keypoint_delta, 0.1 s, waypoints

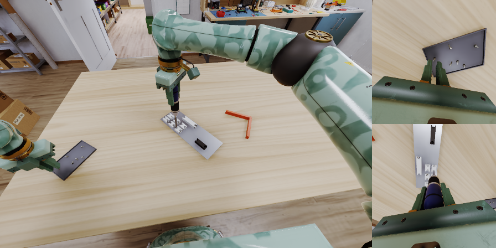R -44 321 380, 0 100 1, -45 1 -89, 33. L -495 485 188, 0 100 0, 85 0 53, 11. Base. Camera 520, 0 78 63, 100 0 0

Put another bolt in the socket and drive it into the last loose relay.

R500499500496500491505500509 L501500499500500501499500501 B500501500
